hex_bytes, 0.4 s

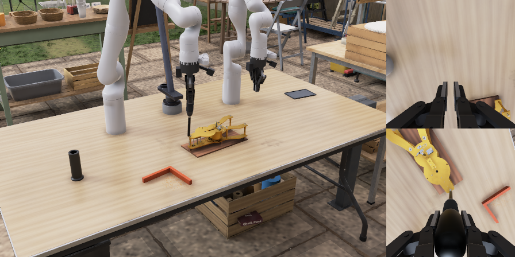R -16 624 1581, 1 100 0, 3 0 -100, 34. L 295 705 1909, 0 100 0, 37 0 -93, 10. Camera 876, 0 44 90, 100 1 0

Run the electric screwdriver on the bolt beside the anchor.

800800800800800800B72800800800800800800E1F
